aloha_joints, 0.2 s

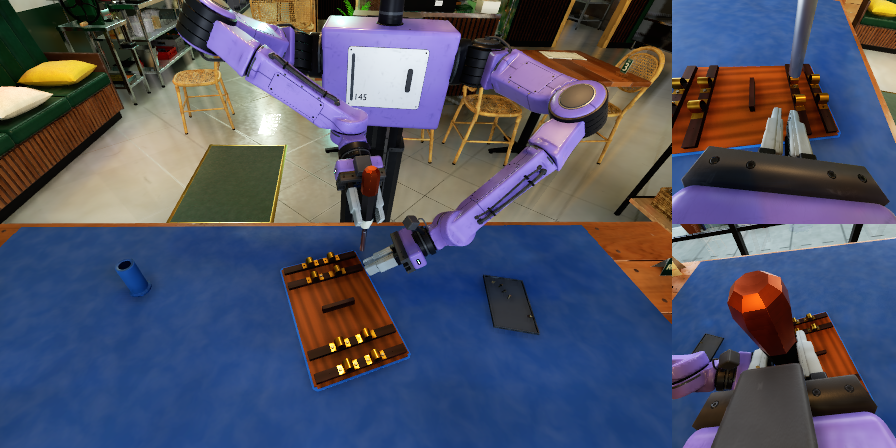R joints 118 29 53 128 8 69 -88, 519 -25 228, 81 27 -52, 31 -95 0, 35. L joints 92 32 46 96 54 -18 29, 503 -6 60, 21 -85 -49, -98 -19 -8, 10. Torso joints 748. Base. Camera 989 -58 634, -74 -5 -68, -9 100 2
[1.599, 0.553, 0.810, 1.671, 0.947, -0.322, 0.512, 0.11, 2.059, 0.502, 0.919, 2.225, 0.145, 1.200, -1.537, 0.37, 0.748, 0.000, 0.000, 0.000]

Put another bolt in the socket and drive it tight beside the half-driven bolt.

[1.738, 0.550, 0.662, 1.676, 0.812, -0.428, 0.498, 0.11, 2.044, 0.315, 0.986, 2.141, 0.199, 1.328, -1.508, 0.28, 0.748, 0.000, 0.000, 0.000]
